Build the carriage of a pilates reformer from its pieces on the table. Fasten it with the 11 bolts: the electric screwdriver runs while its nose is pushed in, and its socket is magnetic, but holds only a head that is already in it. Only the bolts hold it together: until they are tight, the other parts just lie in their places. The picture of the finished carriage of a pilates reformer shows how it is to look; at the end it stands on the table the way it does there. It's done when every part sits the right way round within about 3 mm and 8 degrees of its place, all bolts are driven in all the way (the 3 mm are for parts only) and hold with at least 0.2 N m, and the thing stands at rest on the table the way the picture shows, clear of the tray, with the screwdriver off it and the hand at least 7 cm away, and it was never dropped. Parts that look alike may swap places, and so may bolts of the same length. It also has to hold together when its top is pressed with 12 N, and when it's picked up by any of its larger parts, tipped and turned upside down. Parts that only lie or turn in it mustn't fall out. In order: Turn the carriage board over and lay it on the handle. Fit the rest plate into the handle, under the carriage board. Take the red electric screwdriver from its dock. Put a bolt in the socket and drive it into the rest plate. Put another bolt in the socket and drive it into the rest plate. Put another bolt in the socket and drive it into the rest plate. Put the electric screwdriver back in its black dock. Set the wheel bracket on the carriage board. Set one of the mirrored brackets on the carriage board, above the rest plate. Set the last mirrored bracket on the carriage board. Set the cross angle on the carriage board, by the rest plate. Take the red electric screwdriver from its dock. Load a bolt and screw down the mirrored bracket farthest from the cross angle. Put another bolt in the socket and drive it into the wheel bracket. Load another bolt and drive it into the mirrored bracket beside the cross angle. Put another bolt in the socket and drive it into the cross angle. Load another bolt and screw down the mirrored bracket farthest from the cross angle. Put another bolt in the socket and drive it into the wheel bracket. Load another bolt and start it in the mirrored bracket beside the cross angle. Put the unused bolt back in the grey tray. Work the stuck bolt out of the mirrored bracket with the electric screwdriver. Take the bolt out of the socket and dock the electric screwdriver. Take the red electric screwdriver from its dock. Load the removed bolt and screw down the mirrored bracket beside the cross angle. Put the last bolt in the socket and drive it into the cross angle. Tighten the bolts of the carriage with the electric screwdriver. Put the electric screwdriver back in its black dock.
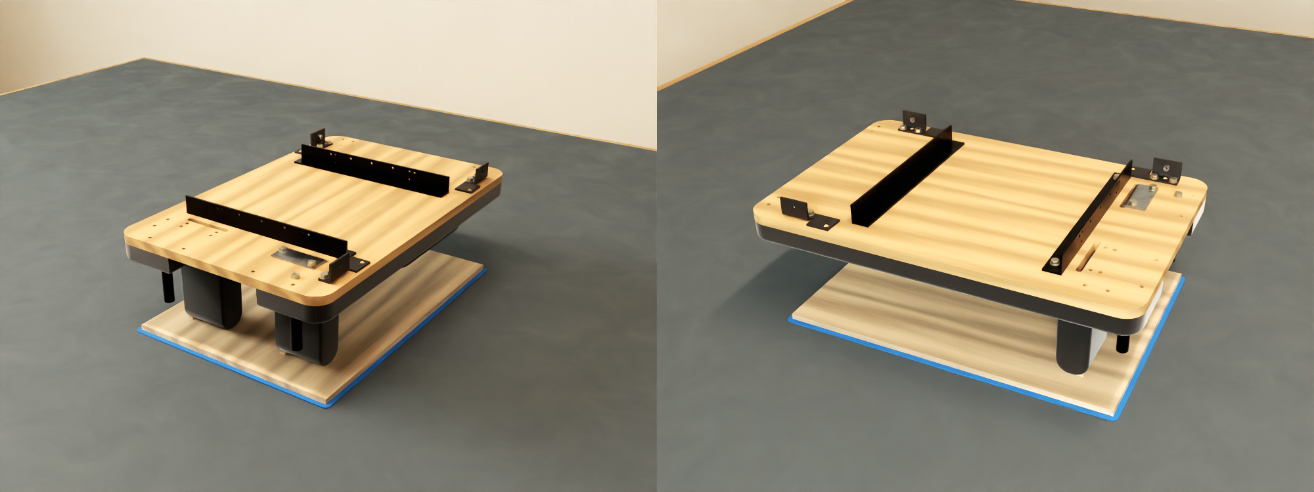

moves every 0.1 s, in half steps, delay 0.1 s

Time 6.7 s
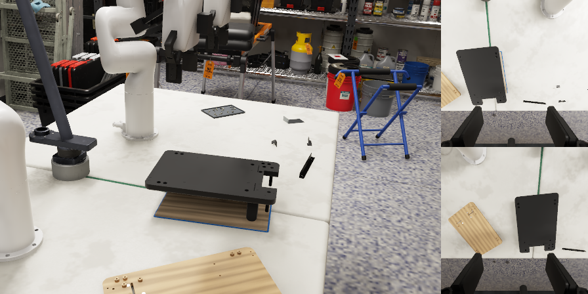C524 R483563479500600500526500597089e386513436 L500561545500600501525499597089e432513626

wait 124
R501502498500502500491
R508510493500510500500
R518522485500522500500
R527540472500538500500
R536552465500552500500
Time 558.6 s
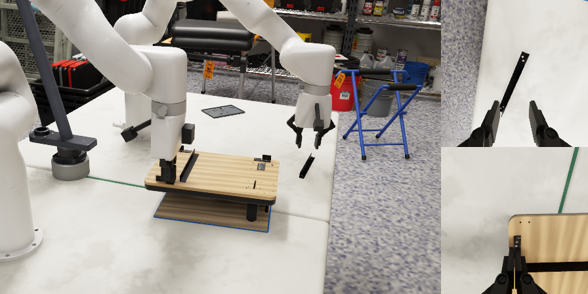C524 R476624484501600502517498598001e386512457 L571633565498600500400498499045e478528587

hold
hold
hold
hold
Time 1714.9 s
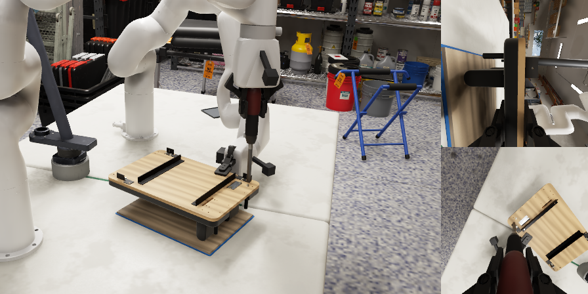C524 R521585493501600492403499474034e422516457 L506631499462504408499400497023e488536587

hold
hold
hold
hold
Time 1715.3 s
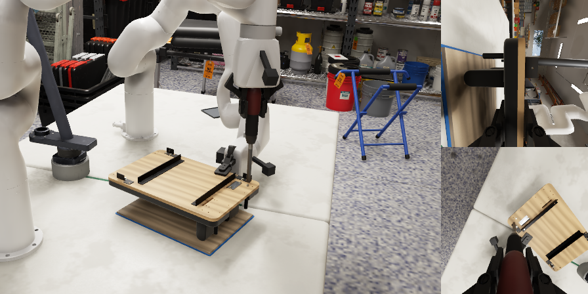C524 R521585493501600492403499474034e422516457 L506631499462504408499400496023e488536587

hold
hold
hold
hold
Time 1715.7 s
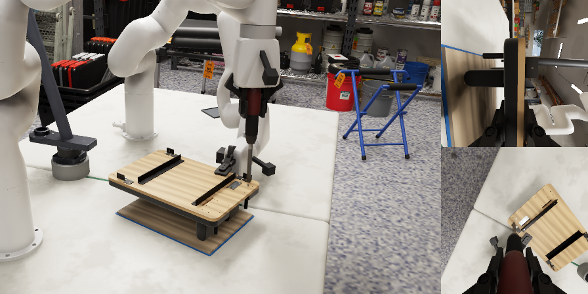C524 R521585493501600492403499474034e422516457 L506631499462503408499400497023e488536587

hold
hold
hold
hold
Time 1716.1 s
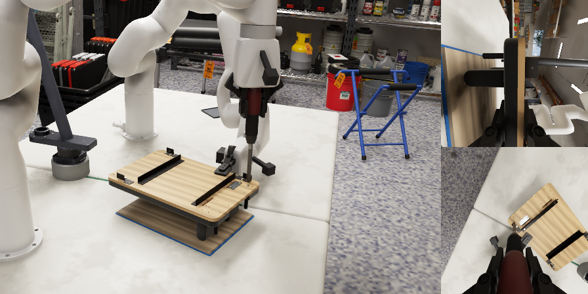C524 R521585493501600491403499474034e422516457 L506631499462503408499400497023e488536587

hold
hold
hold
hold
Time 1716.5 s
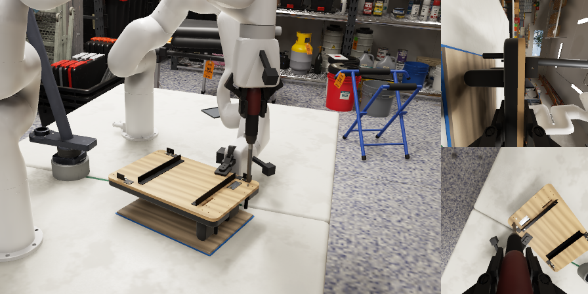C524 R521585493501600491403499474033e422516457 L506631499462503408499400497023e488536587

hold
hold
hold
hold
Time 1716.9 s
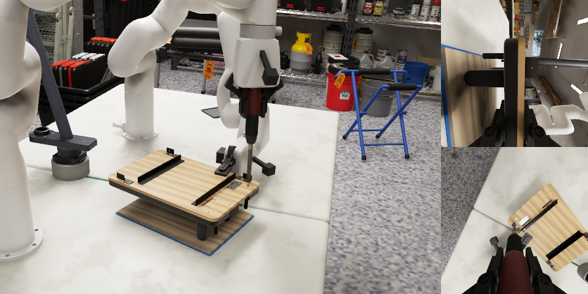C524 R521585493501600491403499474033e422516457 L506631499462503408499400497023e488536587

hold
hold
hold
hold
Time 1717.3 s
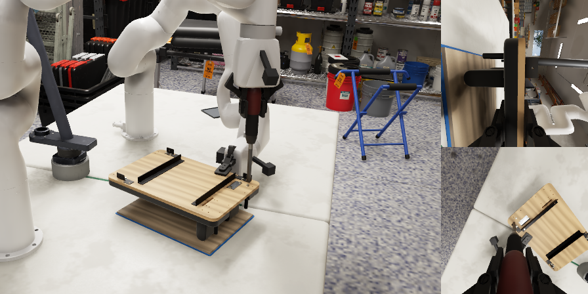C524 R521585493501600492403499474033e422516457 L506631499462503408499400497023e488536587

hold
hold
hold
hold
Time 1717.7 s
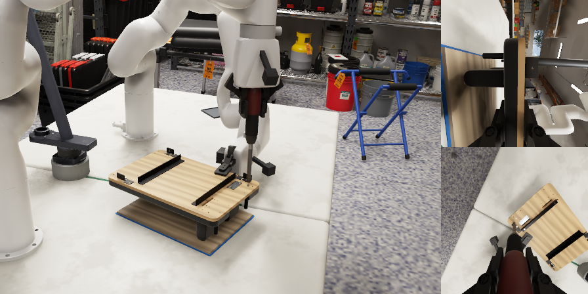C524 R521585493502600491403499474033e422516457 L506631499462503408499400497023e488536587

R496500500503500499500 L501500498
R488498498506500494500 L501502498
R481498496503500490500 L501504498
R480498495503500490500 L501508498
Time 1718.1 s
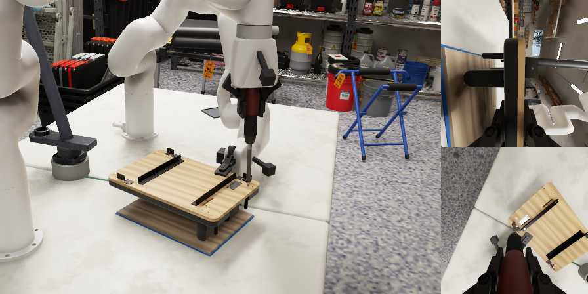C524 R519584492506600494403504474033e417515456 L506631499461503408499400497023e488536587

R483500497502500492500 L503510499
R487502499
R490502501 L502512504
R491502504502498501500
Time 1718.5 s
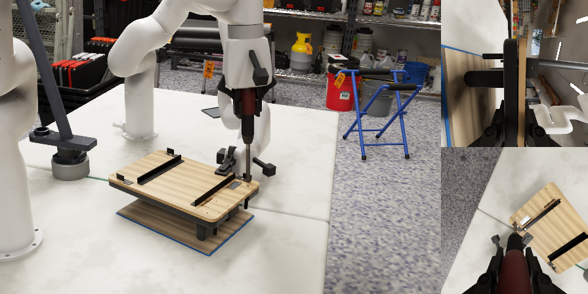C524 R518584491509599494404507475033e413513456 L506631499461502408499400498024e489537587

hold
hold
hold
hold
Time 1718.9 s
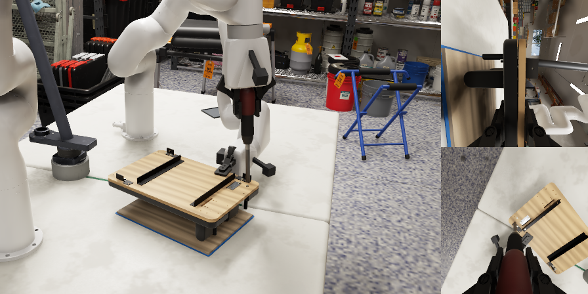C524 R517584491509599494404507474033e413513456 L506631498461502408499400498024e488537587

hold
hold
hold
hold
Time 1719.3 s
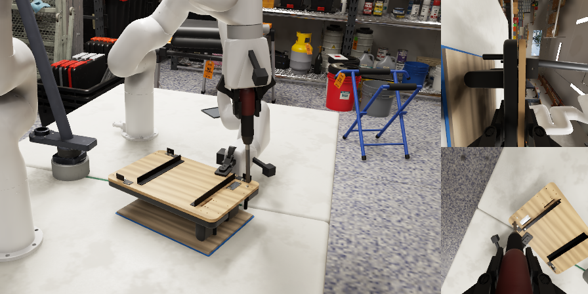C524 R517584491509599494404507474033e413513456 L506631499461502408499400498024e489537587

hold
hold
hold
R495502501
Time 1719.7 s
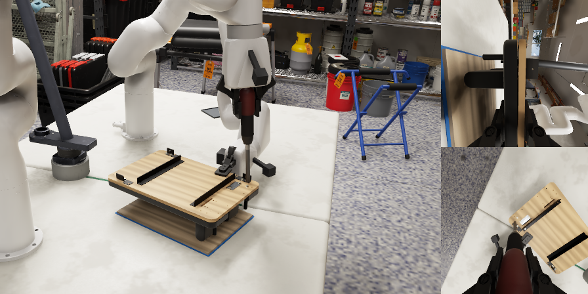C524 R517584492509599493404507474033e413513456 L506631499461502408499400498024e489537587

hold
hold
hold
hold
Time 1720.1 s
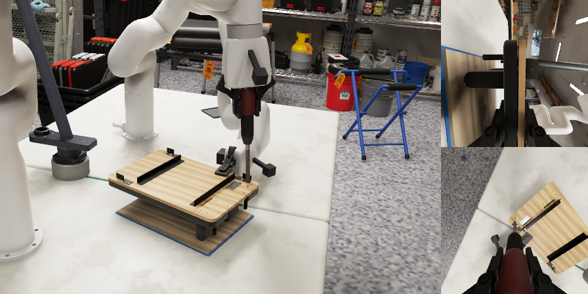C524 R517584492510599494404508474033e413513456 L507632499461502408499400498024e489537587

hold
hold
hold
hold
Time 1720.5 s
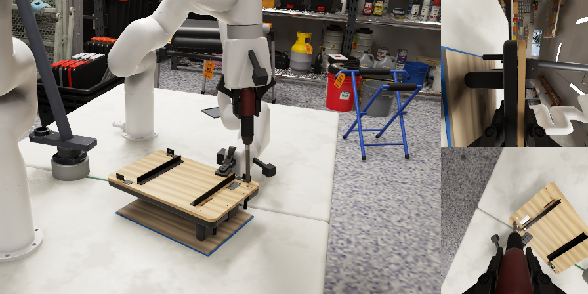C524 R517584492509599494404507474033e413513456 L507632499461502408499400498024e489537587

hold
hold
hold
hold
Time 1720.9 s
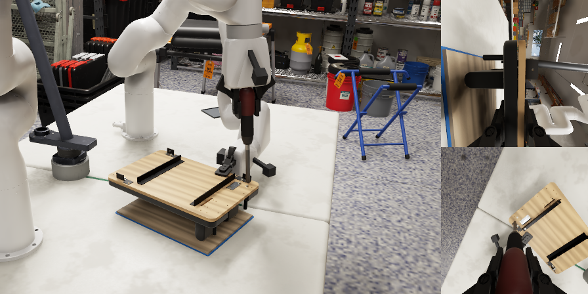C524 R517584492510599494404508474033e412513456 L507632499461503408499400498024e489537587

hold
hold
hold
hold
